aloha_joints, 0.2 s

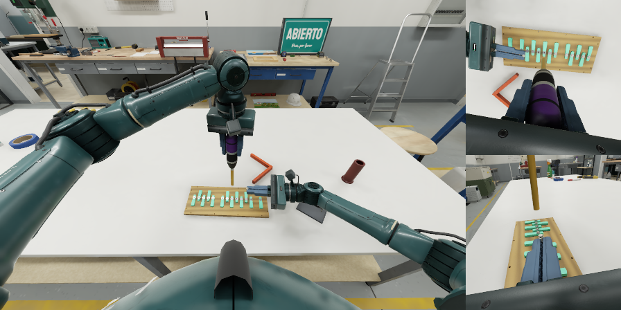R joints 34 42 -61 84 148 -43 65, 461 -61 78, 16 98 -14, 98 -13 16, 2. L joints 86 12 -72 87 84 -107 64, 462 4 266, 2 -1 -100, 17 99 0, 32. Torso joints 388. Base. Head 0 42. Camera 113 0 563, 74 0 -67, 0 -100 0
[1.497, 0.212, -1.251, 1.517, 1.471, -1.861, 1.109, 0.29, 0.586, 0.730, -1.070, 1.459, 2.584, -0.757, 1.127, 0.01, 0.388, 0.000, 0.000, 0.000, 0.003, 0.733]

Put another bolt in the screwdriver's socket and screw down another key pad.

[1.498, 0.212, -1.251, 1.518, 1.471, -1.861, 1.110, 0.00, 0.488, 0.612, -0.949, 1.411, 2.560, -0.797, 1.212, 0.00, 0.389, 0.000, 0.000, 0.000, 0.003, 0.733]
